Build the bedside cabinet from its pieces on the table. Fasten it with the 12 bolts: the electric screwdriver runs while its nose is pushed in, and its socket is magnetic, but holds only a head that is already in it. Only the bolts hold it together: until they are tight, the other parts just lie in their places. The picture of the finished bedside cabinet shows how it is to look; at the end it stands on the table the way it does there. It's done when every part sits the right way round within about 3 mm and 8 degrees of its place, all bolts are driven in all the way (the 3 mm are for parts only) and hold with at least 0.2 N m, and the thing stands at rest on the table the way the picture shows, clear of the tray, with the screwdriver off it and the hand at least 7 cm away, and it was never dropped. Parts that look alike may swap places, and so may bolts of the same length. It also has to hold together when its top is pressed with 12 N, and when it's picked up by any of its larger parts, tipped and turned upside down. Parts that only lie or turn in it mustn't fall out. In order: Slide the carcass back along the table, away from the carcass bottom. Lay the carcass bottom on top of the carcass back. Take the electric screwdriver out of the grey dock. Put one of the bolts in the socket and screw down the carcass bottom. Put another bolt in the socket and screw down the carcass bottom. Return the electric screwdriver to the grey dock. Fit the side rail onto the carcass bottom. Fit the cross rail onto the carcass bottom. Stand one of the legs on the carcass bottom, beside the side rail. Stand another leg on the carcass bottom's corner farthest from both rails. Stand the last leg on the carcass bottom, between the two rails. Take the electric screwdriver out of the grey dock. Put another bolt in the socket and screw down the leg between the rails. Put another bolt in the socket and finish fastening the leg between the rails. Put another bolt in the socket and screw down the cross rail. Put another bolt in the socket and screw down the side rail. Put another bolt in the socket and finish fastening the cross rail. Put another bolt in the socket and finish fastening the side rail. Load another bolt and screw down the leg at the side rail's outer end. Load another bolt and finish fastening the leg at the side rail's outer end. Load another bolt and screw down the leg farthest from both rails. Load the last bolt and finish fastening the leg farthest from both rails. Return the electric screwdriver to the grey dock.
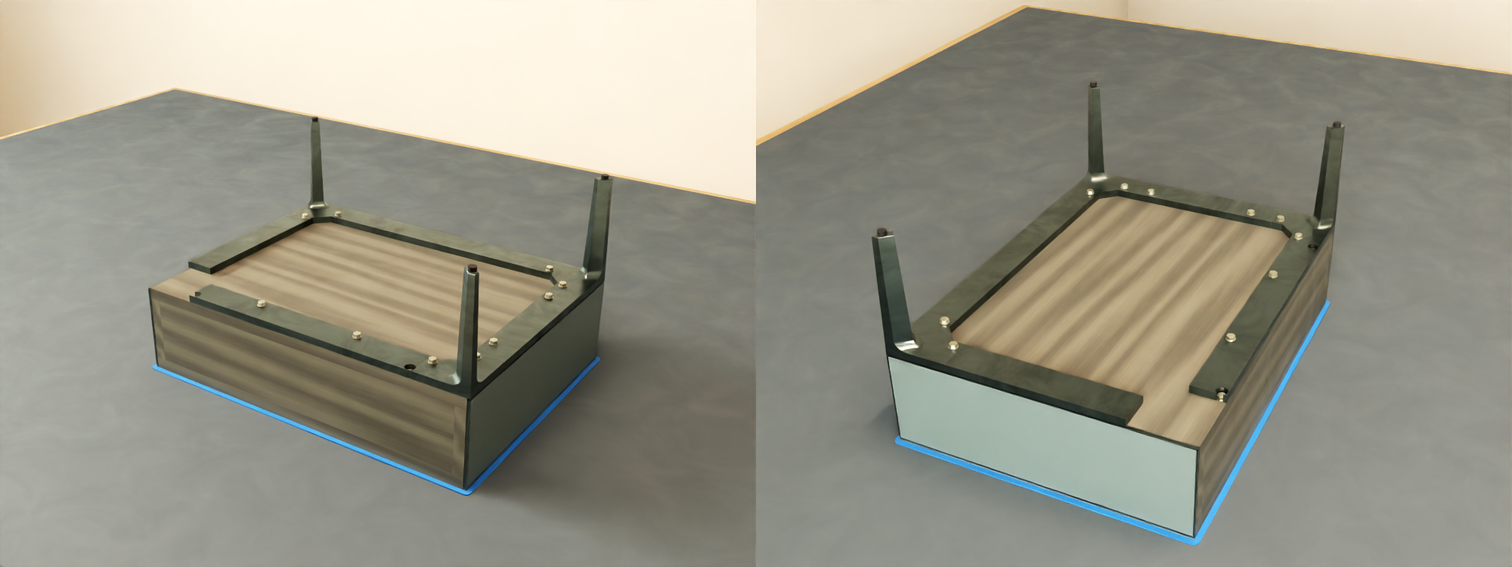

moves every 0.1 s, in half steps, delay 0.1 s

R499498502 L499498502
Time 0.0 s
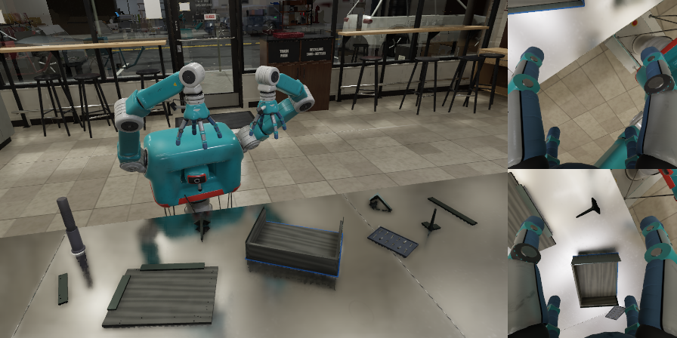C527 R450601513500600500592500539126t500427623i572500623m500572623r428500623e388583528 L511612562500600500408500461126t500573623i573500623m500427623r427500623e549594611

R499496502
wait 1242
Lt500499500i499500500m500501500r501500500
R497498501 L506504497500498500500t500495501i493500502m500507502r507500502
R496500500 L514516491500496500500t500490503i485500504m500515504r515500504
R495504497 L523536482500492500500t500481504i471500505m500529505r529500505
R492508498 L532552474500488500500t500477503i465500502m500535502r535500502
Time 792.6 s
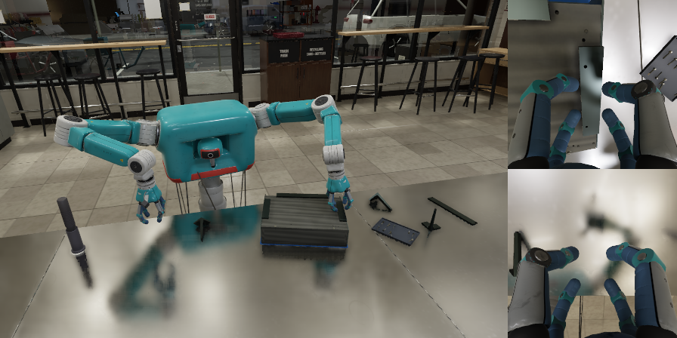C527 R406666492500600500418500557046t500471623i530500623m500530623r470500623e340592517 L577672515518598498576487564040t500524621i529500623m500471623r474500622e571599586

L496498460504500536500t500493501i490500500m500510500r509500501
L498500474501500523500t500491501i488500500m500512500r511500501
L498500495501500507500t500497499i494500498m500506498r505500498
L498500504499500502500t500491496i486500494m500514494r513500494
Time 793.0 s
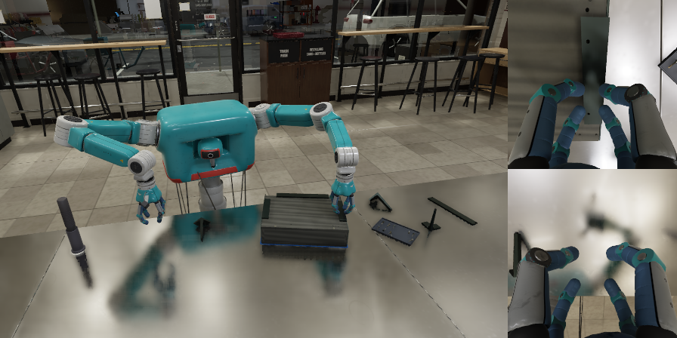C527 R406666492500600500418500557046t500471623i530500623m500530623r470500623e340592517 L576673509500600500577500564022t500517623i518500623m500482623r482500623e568605580

L499504502t500485493i479500489m500521489r520500489
L500506500t500484493i479500489m500521489r520500489
L500504500t500490495i486500493m500513493r513500493
L499502502i490500495r510500495
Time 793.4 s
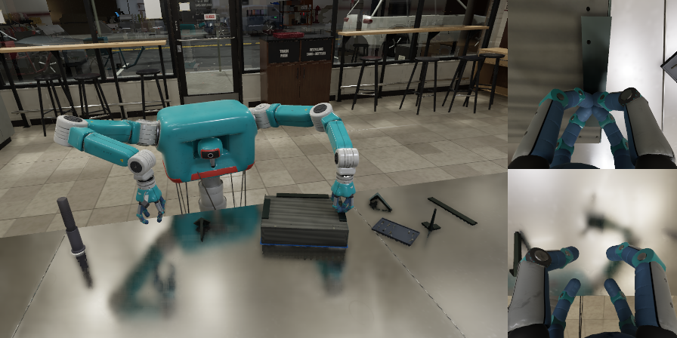C527 R406666492500600500418500557046t500471623i530500623m500530623r470500623e340592517 L576674509500600500577500564001t500507619i506500618m500493618r494500617e568606580

L499502502t500495497i492500495m500509495r508500496
L499502502t500496498i493500496m500508496r507500497
Lt500507504i509500505m500492505r491500505
hold
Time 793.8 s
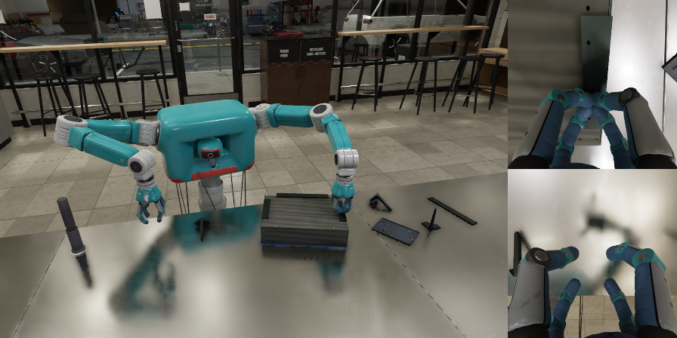C527 R406666492500600500418500557046t500471623i530500623m500530623r470500623e340592517 L576675508500600500577500564003t500508620i507500619m500492619r493500619e568607580

hold
Lt500505503
Lt500505502i505500502m500496502r496500502
Lt500505502i505500502m500496502
Lt500506502i505500502m500496502r496500502
Lt500505502i504500502m500495502r496500502
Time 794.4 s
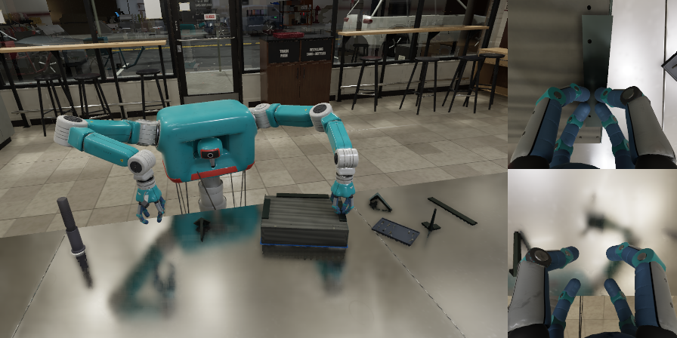C527 R406666492500600500418500557046t500471623i530500623m500530623r470500623e340592517 L576674508500600499577500564016t500515623i514500623m500486623r486500623e568606580

Lt500505502i504500502m500495502
Lt500504502i504500502m500496502
Lt500503502i504500502m500496502r496500502
Lt500503502
L503502504t500503502i504500502r497500502
L504498505502500501500m500497502
L504488505i503500502
L503478504t500501501i501500501
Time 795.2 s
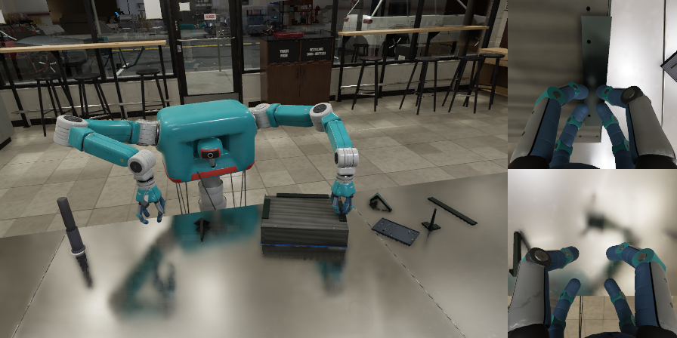C527 R406666492500600500418500557046t500471623i530500623m500530623r470500623e340592517 L576674509500600500577500564020t500517624i517500624m500483624r484500624e568606580

L499468502t500498499i498500499m500501499r501500499
L497466501t500502498i502500498m500498498r497500498
L497470501t500511498i510500498m500490498r489500498
L499474502t500503499i503500499m500498499r497500499
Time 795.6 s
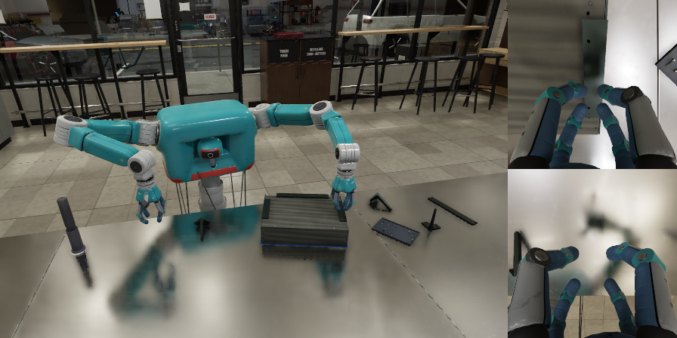C527 R406666492500600500418500557046t500471623i530500623m500530623r470500623e340592517 L576668509500600500577500564023t500518624i518500624m500482624r483500623e568603580

L499478502t500508500i509500500m500491500r491500500
L500482500t500504500i505500500m500495500
Lt500513500i513500500m500486500r486500500
Lt500518500i519500500m500481500r481500500
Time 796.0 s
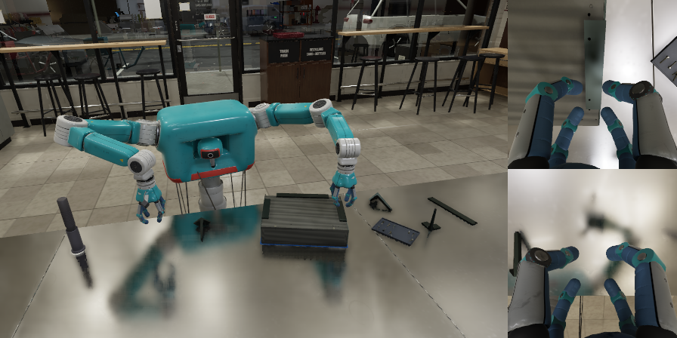C527 R406666492500600500418500557046t500471623i530500623m500530623r470500623e340592517 L576664509500600500577500564040t500527623i526500623m500474623r474500623e568602580

Lt500524500i525500500m500475500r475500500
Lt500526500i528500500m500472500r472500500
Lt500523500i526500500m500474500r474500500
hold
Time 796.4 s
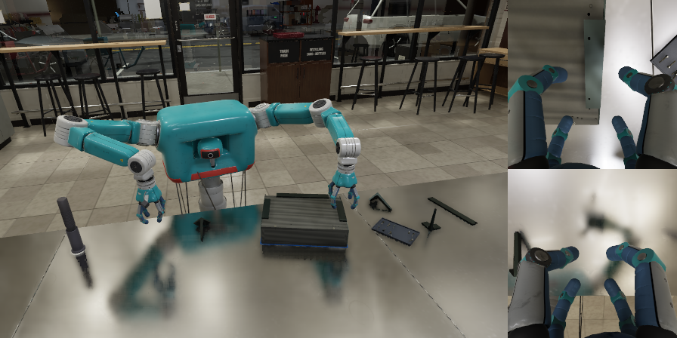C527 R406666492500600500418500557046t500471623i530500623m500530623r470500623e340592517 L576664509500600500577500564095t500555624i554500624m500446624r446500624e568602580

Lt500508499i509500499m500491499
hold
hold
Lt500501500
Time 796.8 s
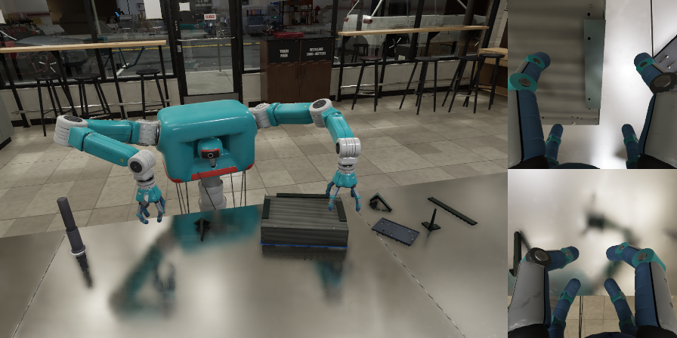C527 R406666492500600500418500557046t500471623i530500623m500530623r470500623e340592517 L576664509500600500577500564119t500566623i566500623m500433623r433500624e568602580

hold
hold
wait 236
Lt500498500i498500500m500501500r501500500
R501498503 L501498507500506500500t500496501i495500501m500505501r504500501
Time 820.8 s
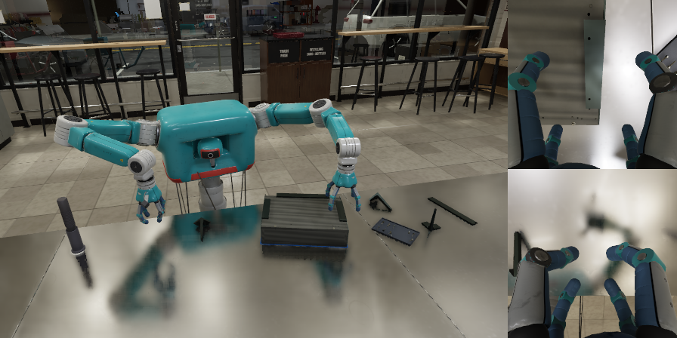C527 R406666492500600500418500557046t500471623i530500623m500530623r470500623e340592517 L576664509500600500577500564120t500567623i567500623m500433623r433500624e568602580

R503498504 L501498516500512500500t500490502i487500503m500513503r513500503
R505498507 L500498530500524500500t500486502i480500503m500521503r520500503
R506498510 L498498542500538500500t500484501i476500501m500524501r524500501
R509496514 L498498555500548500500i483500500m500517500r516500500
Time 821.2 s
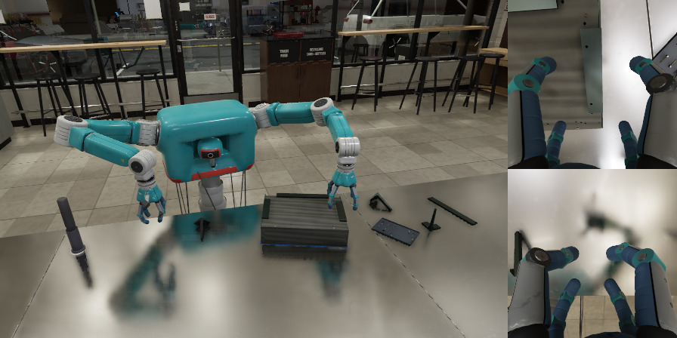C527 R407666493500600500418500557046t500471623i530500623m500530623r470500623e341592517 L577664513500600500585500552094t500555625i552500626m500448626r447500626e571600586

R511496517 L499500563500554500500t500490499i486500498m500513498r514500498
R514498516 L497500566500556500500t500484496i484500494m500516494r516500494
R515498515 L497502566500558500500t500481495i481500493m500519493r519500493
R513496514 L497502562500554500500t500482495i482500493m500518493r518500493
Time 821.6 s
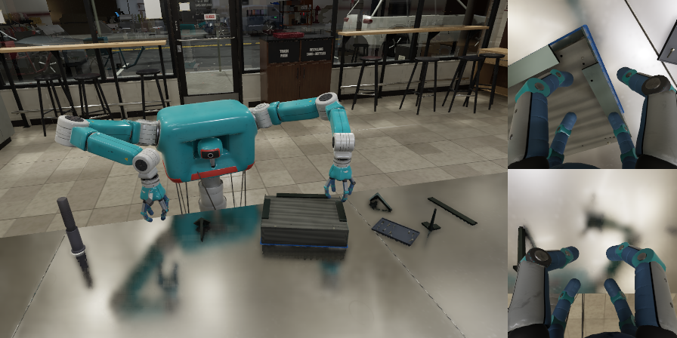C527 R409666496500600500418500557046t500471623i530500623m500530623r470500623e342592516 L576665525500600500598500519064t500542624i535500624m500465624r464500624e577599596

R510494512 L498502555500548500500t500501501i505500502m500495502r496500502
R506496510 L498502542502538501500t500505503
R503498506 L498500526502524501500t500506503i512500504r489500504
L498496512500512500500
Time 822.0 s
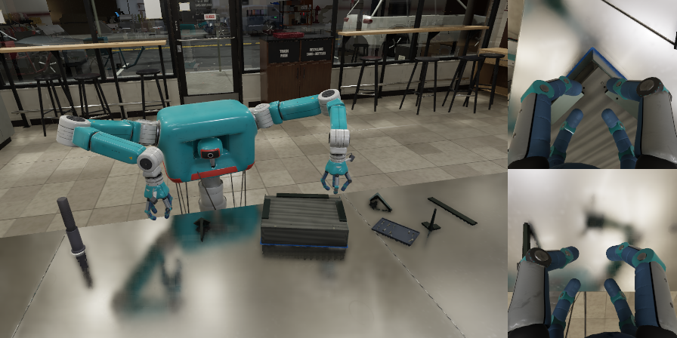C527 R412666498500600500418500557046t500471623i530500623m500530623r470500623e344592516 L575666537500600501598500481051t500533623i530500622m500469622r470500623e581598608

R501496503 L499496506
hold
hold
hold
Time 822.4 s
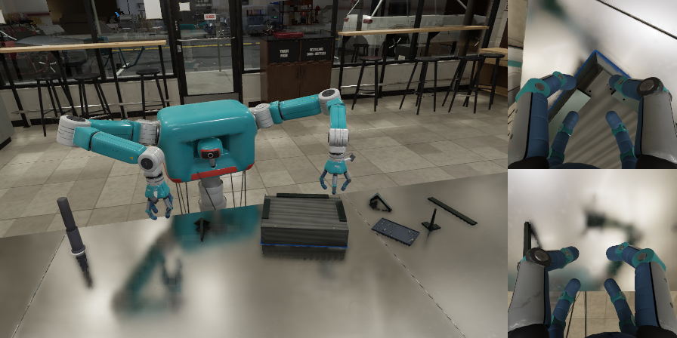C527 R412666498500600500418500557046t500471623i530500623m500530623r470500623e344592515 L575666538500600500597500478054t500534623i533500623m500466623r467500623e581598609

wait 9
R500496500 L501496503 B497500503
R505496498500498500500 L504496509 B490500510
R518496500500496500500 L511494526500496500500e502492522 B480500521
R530494502498492499500 L519494541500492500500 B470500532
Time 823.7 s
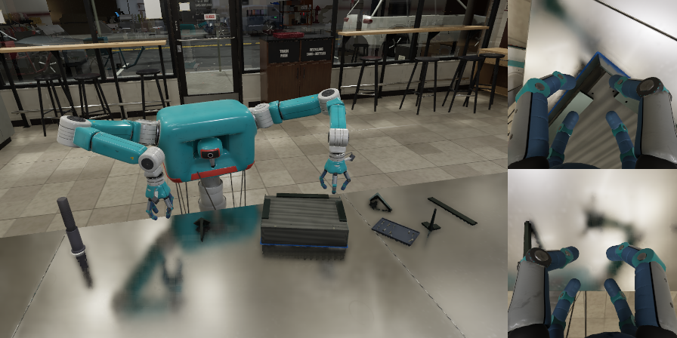C527 R413666499500600500417500555046t500471623i530500623m500530623r470500623e344592516 L576667541500600501598500479054t500534623i533500623m500466623r467500623e581598613

R538494500498490499500e538496484 L523494550498490499500 B460500543
R544496498500490500500 L526496554498490499500 B452500553
R544498503500492500500 L524498553499492502500 B446501562
R540498505500492500500 L521498551500492500500 B440501572
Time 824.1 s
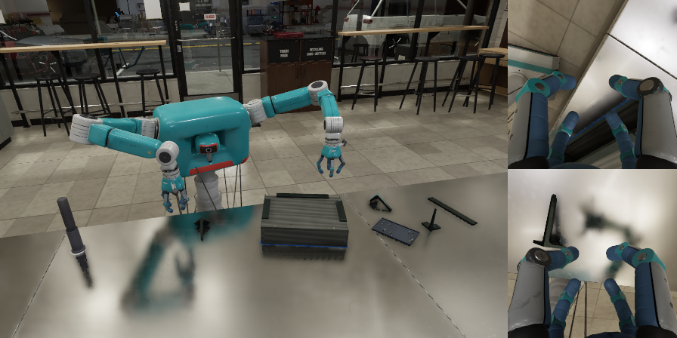C527 R426666515500600500408500539046t500471623i530500623m500530623r470500623e358592522 L579666586500600500600500497054t500534623i533500623m500466623r467500623e569597663

R542498506498492499500 L519496550500492500500 B436500582
R540496510498492499500 L515496553500490500500 B434501588
R532496508500492500500 L509498543500492500500 B434501591
R524498506500494500500 L507496531 B435502594
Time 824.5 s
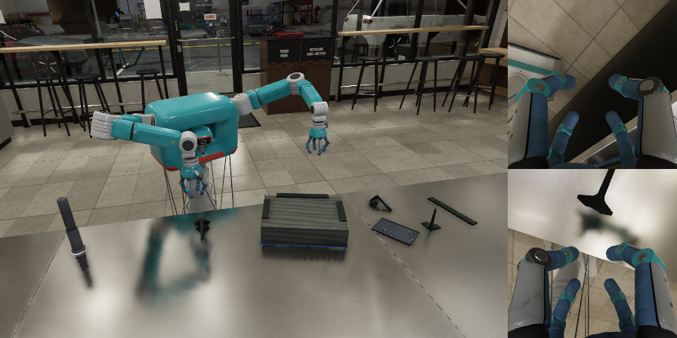C527 R439666542500600500401500517046t500471623i530500623m500530623r470500623e370593534 L570666646500600500598500521054t500534623i533500623m500466623r467500623e542597720

R514496507 L501496519500498500500 B438502592
R502496501 L501496503 B442503587
R491498495500502500500 L500496487502502501500 B449504582
R485500490500504500500 L501498476502504501500 B457505576
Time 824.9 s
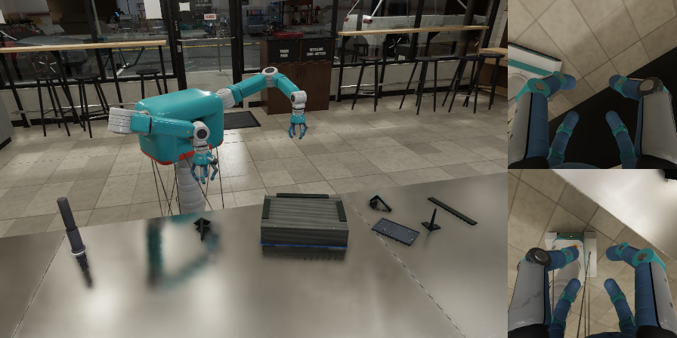C527 R442665566500600500400500499046t500471623i530500623m500530623r470500623e375593544 L554666692500600500593500537054t500534623i533500623m500466623r467500623e518597753

R481500488500504500500e479492498 L502500470500504500500 B465506568
R476498485500506500500 L503498463500506500500 B473506559
R469496482500508500500 L503494454500508500500 B483507548
R465500480502508501500 L507498447500508500500 B494508537
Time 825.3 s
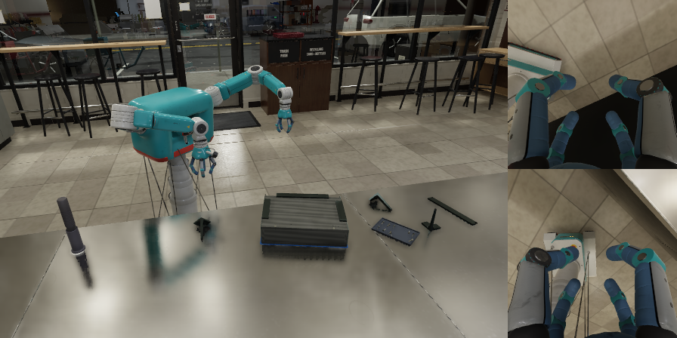C527 R438665579500600499400500491046t500471623i530500623m500530623r470500623e374592551 L539666713500600500590500544054t500534623i533500623m500466623r467500623e499597772

R467500481502510501500 L510502446500508500500 B504508527
R469498482500510500500 L511498449500510500500 B513509520
R473498486500508500500 L508496459500508500500 B522510517
R484498492 L508498472500506500500 B531510515
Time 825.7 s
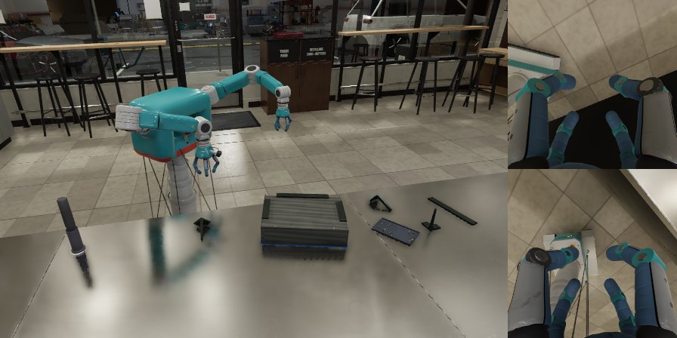C527 R446666580501600500401501486046t500471623i530500623m500530623r470500623e387592545 L539666720500600500587500549054t500534623i533500623m500466623r467500623e496598775

L506500488 B539511522
R508498502 L500498509500498500500 B546511531
R517496511500496500500 L493498526500494500500 B552512538
R521496516500494500500 L490498533500494500500 B558514544
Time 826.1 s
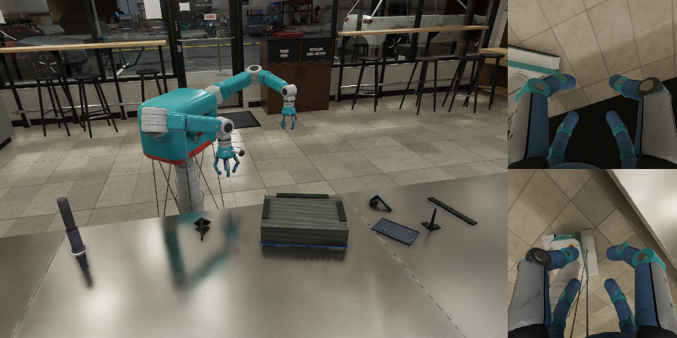C527 R476666580501600500404501473046t500471623i530500623m500530623r470500623e425592537 L550666730500600500580500560054t500534623i533500623m500466623r467500623e498598781

R520498517500494500500 L488500532500494500500 B563515550
R519498516500494500500 L488500528500494500500 B566516554
R513498518 L490498524 B568518556
R508496515500498500500e511494513 L491498518500498500500 B569520555
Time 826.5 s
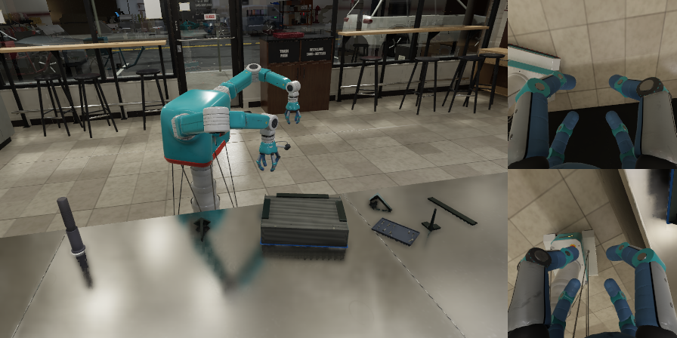C527 R525666592500600500414501449046t500471623i530500623m500530623r470500623e487592539 L558666757500600500561500579054t500534623i533500623m500466623r467500623e496598794

R503496511 L496498512e495494502 B569521554
R501496507 L500498509 B567523553
R495496504 L503494504 B563524549
R493498501500502500500 L506496501500502500500 B559526543
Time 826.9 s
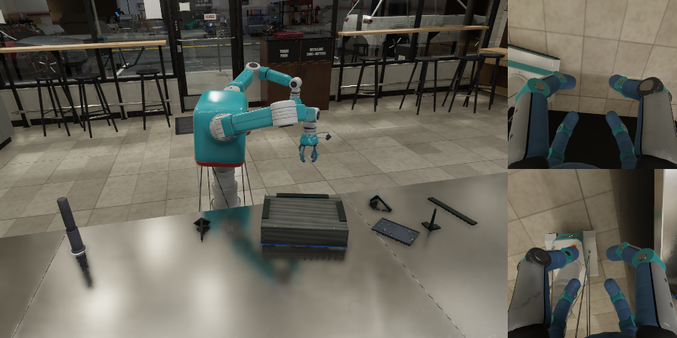C527 R570666614500600501428501431046t500471623i530500623m500530623r470500623e545591553 L563666782500600500541500591054t500534623i533500623m500466623r467500623e495597801

R490498497500504500500 L513496498500504500500 B554528537
R490498493500504500500 L518498496500504500500 B547529531
R489496487498506499500 L519496494500506500500 B540530524
R486494484498506499500 L522494489500506500500 B532532514
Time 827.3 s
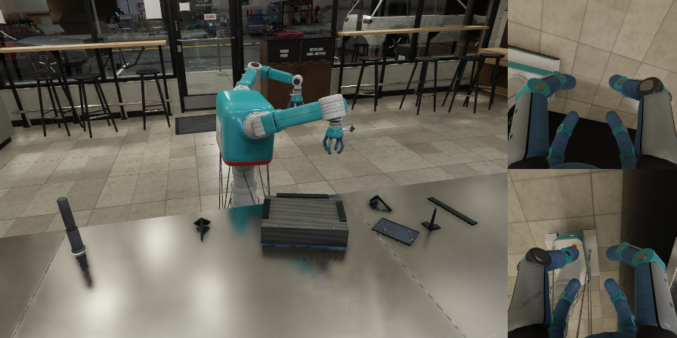C527 R597666633500600501438500421046t500471623i530500623m500530623r470500623e577591565 L568667798500600500528500596054t500534623i533500623m500466623r467500623e497597805

R486494479500506500500 L528496485500506500500 B524533505
R484494474501508498500 L532496483501508498500 B516534496
R485496472501508498500 L533494481501510498500 B508535486
R486496470500508500500 L535494480500508500500 B503536477
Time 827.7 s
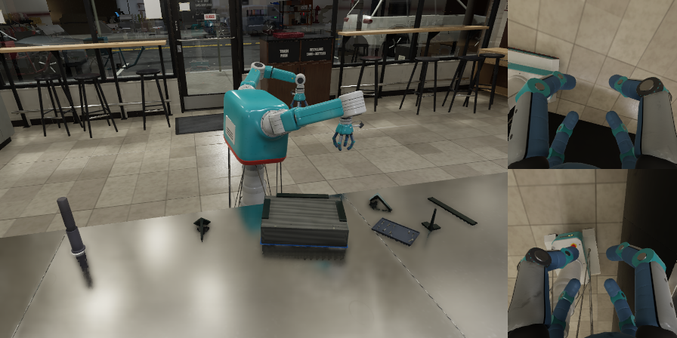C527 R609666640500600500440500420046t500471623i530500623m500530623r470500623e592591569 L576667805500600500526500597054t500534623i533500623m500466623r467500623e507598806

R490498472500508500500 L530494477500506500500 B502534483
R497500494500502500500 L505498496 B504533493
L489500508 B507533485
R497496494500502500500 L503498495 B510533471
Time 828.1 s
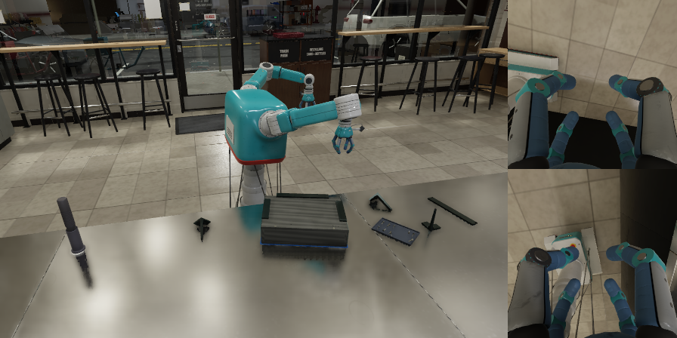C527 R607666632500600500434500425046t500471623i530500623m500530623r470500623e589591564 L586666799500600500534500594054t500534623i533500623m500466623r467500623e515599805

R491496470500506500500 L530496473500506500500 B512532456
R486498454500510500500 L551498459500512500500 B513532440
R480498451500512500500 L551498454500512500500 B514530431
R481498459500510500500 L540496458500510500500 B515529426
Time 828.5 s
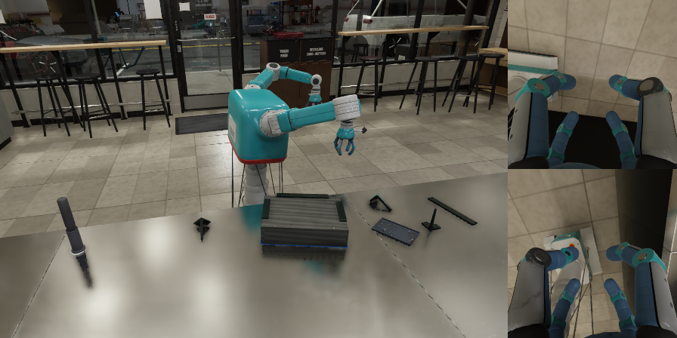C527 R605666620500600500425500433046t500471623i530500623m500530623r470500623e579591551 L605666788500600500545500589054t500534623i533500623m500466623r467500623e540600801

R485498468500508500500 L530496464500508500500 B516527420
R487498473500506500500 L524496467501506498500 B518525415
R487498473500506500500 L518496469501506498500 B518522411
R488498476 L515498472 B519520407
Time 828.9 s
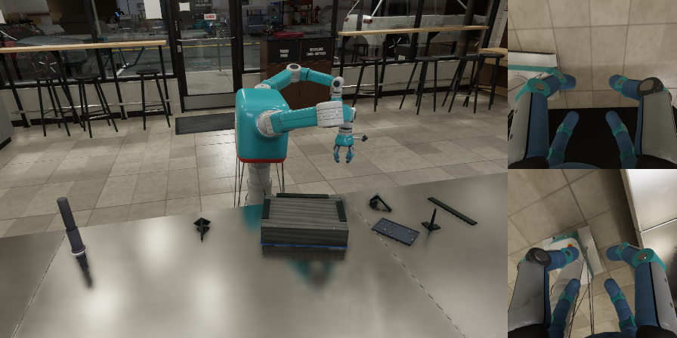C527 R598666599501600500413500451046t500471623i530500623m500530623r470500623e558592537 L635666763500600500563500577054t500534623i533500623m500466623r467500623e573600789

R487496477500504500500 L510498472500504500500 B520517403
R489496478500504500500 L509498471500504500500 B520514399
R487496477500504500500 L505498469500504500500 B520511395
R484496478 L501494471 B520508394
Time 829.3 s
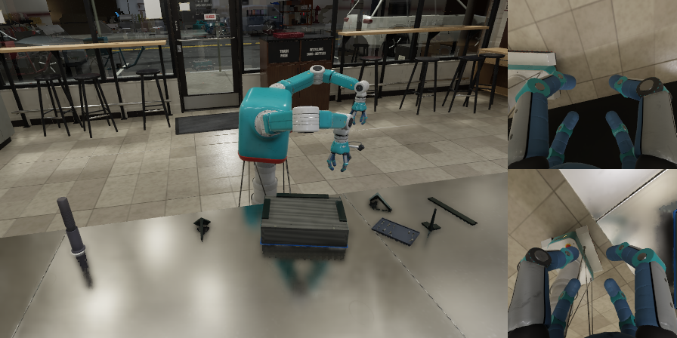C527 R587666578501600500404501474046t500471623i530500623m500530623r470500623e531592529 L662666728500600500580500560054t500534623i533500623m500466623r467500623e610601768

R489498483500502500500 L499496477500502500500 B521504395
R493498487 L495498484 B522500398
R497498489 L491498491 B523497400
R498498490500498500500 L489496499500498500500e496490503 B524493407
